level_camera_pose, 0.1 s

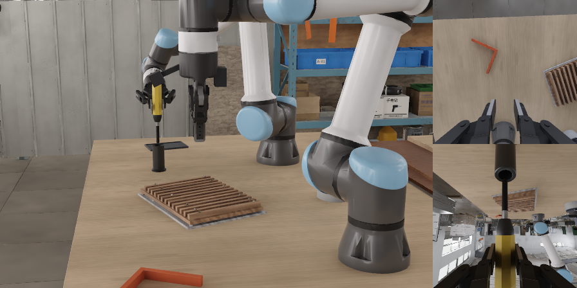R -193 319 1932, 14 34 -93, 99 1 15, 30. L -36 241 1176, -1 100 1, -11 -1 99, 30. Camera 539, 0 23 97, 100 0 0
R452580733514534407599501515030 L491560544499600501489499599030

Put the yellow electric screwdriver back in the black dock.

R452582733514534407599501515020
